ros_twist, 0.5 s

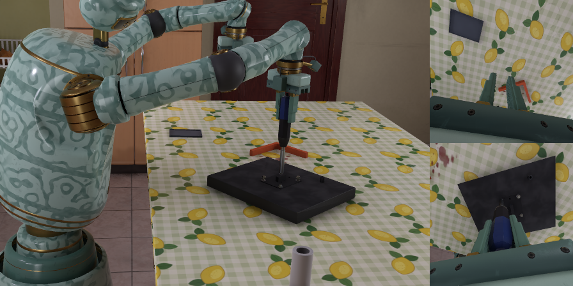R 635 -55 203, 0 0 -100, 57 -82 0, 31. L 570 380 232, 0 0 -100, 100 4 0, 20. Base. Camera 211 -1537 617, 15 94 -31, 99 -14 4

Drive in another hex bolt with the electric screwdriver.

right_twist: {linear: {x: 0.000, y: 0.000, z: -0.003}, angular: {x: 0.00, y: 0.00, z: 0.00}}
right_gripper: {position: 0.021}
left_twist: {linear: {x: 0.000, y: 0.000, z: 0.000}, angular: {x: 0.00, y: 0.00, z: 0.00}}
left_gripper: {position: 0.020}
cmd_vel: {linear: {x: 0.000, y: 0.000}, angular: {z: 0.000}}
